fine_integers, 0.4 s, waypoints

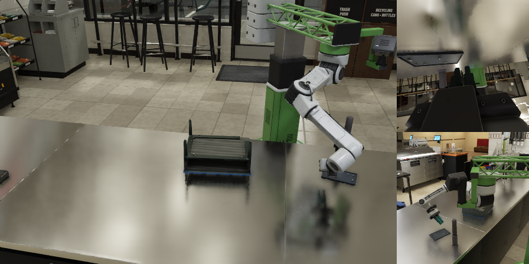R 676 -208 63, -71 29 -65, -38 -92 0, 11. Base. Camera 1852 -1168 965, -85 26 -45, 30 95 -1
67583,-20826,6311,-26560,5296,12326,1090,0,0,0

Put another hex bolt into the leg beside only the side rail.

66583,-13814,4637,-25773,4521,14070,1090,7,4,0
